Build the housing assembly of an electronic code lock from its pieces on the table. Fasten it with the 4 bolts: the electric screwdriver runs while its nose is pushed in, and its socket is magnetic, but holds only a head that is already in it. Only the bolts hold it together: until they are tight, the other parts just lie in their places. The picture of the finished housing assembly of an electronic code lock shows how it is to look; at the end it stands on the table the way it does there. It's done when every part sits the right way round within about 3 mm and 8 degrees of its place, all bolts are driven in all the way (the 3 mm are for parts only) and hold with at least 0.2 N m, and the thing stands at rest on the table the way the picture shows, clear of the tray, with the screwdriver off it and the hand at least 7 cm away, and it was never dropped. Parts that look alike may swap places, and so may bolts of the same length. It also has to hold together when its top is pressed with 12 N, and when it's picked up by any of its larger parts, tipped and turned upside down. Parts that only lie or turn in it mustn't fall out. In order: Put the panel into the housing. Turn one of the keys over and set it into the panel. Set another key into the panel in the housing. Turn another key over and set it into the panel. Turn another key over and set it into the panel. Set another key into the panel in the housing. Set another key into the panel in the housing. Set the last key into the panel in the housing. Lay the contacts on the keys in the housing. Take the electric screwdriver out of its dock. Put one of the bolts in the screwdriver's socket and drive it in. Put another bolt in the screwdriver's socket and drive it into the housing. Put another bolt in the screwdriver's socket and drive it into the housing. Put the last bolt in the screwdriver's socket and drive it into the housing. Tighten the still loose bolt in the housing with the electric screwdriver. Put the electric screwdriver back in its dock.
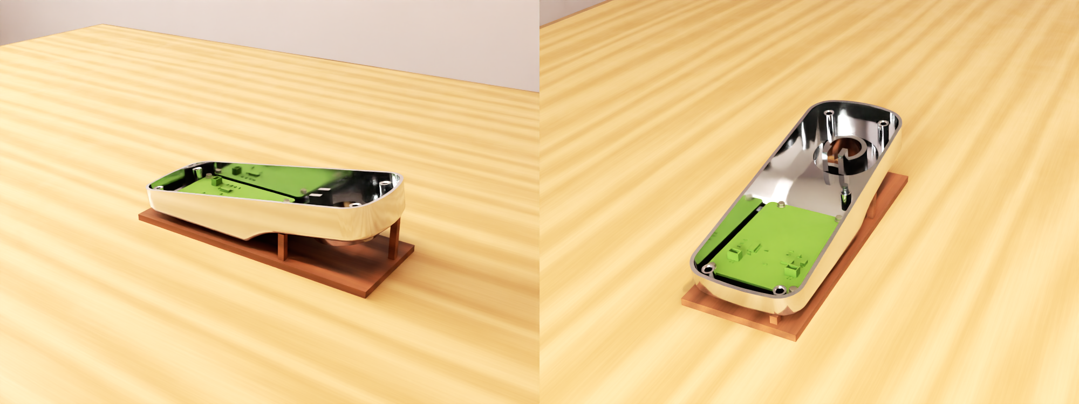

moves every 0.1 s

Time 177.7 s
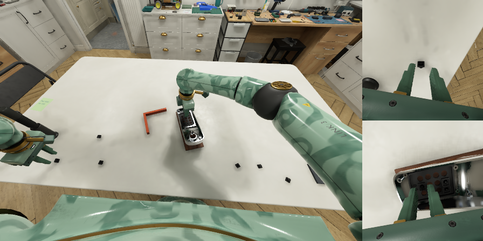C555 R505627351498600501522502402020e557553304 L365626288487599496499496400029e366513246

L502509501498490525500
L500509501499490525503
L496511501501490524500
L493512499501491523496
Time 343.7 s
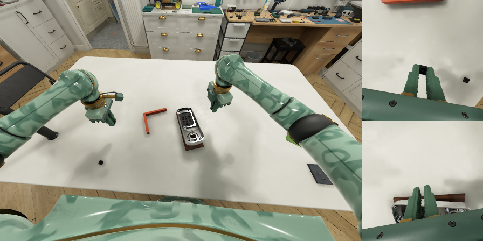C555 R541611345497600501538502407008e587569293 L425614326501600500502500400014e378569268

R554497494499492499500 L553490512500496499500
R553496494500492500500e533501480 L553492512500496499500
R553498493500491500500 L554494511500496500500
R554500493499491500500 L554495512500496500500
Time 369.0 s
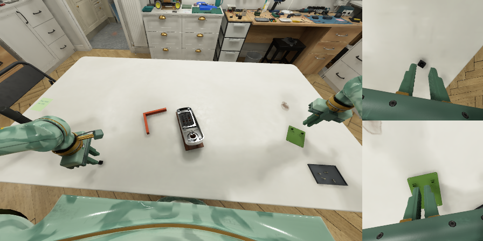C555 R650621333497600499583502444008e622566265 L414623287502600501521500402024e362538245

hold
hold
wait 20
L500500500500500500503
L498501499500494500500
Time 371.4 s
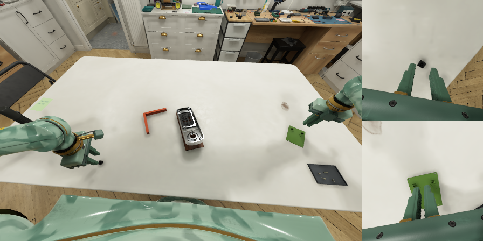C555 R650621333497600499583502444008e622566265 L414623288502600501522500402027e362538245

L497504499500486500496
L496505499500479500500
L497506499500476500500
L497506499500474500500
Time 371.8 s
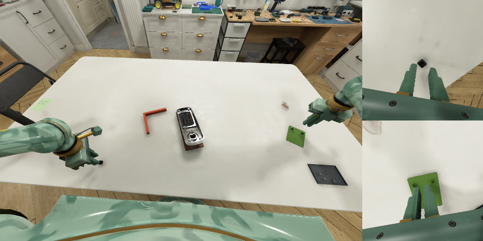C555 R650621333497600499583502444008e622566265 L412626287501600501551500414023e362538244

L498506499500473500500
L498506499500473500500
L499506499500473500500
L499506500500473500500
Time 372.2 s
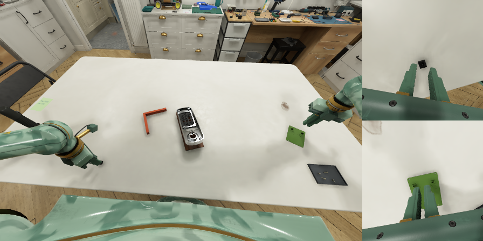C555 R650621333497600499583502444008e622566265 L411628287501600501580500440023e362539244

L499506500500473500500
L500506499500473500500
L500507499500474500500
L499508499500478500500
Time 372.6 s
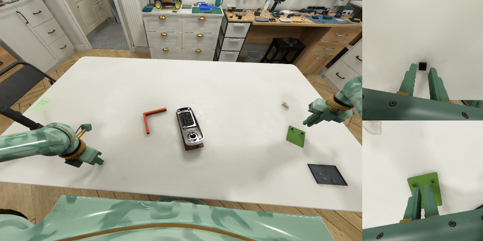C555 R650621333497600499583502444008e622566265 L411631287500600501597500474023e363541245

L499509500500484500500
L500508500500491500500
L500506500500496500500
hold
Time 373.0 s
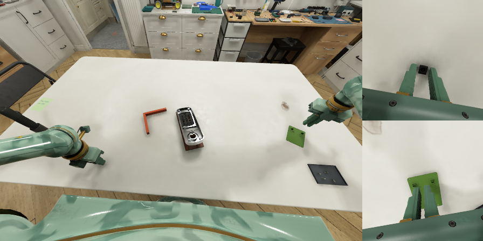C555 R650621333497600499583502444008e622566265 L411635287500600501599500486023e363544245

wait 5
L500500499
hold
hold
L500500500
hold
L501501500
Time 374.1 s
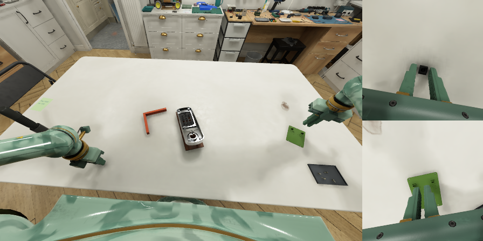C555 R650621333497600499583502444008e622566265 L411635287500600501599500486023e363544245

L501500500500500500488
hold
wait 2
L499500499500500500495
hold
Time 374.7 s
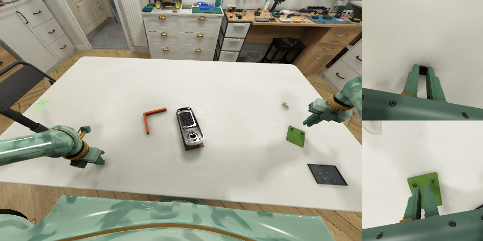C555 R650621333497600499583502444008e622566265 L411635287500600501599500486015e363545245

hold
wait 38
L500499500
L501495500
L502488500
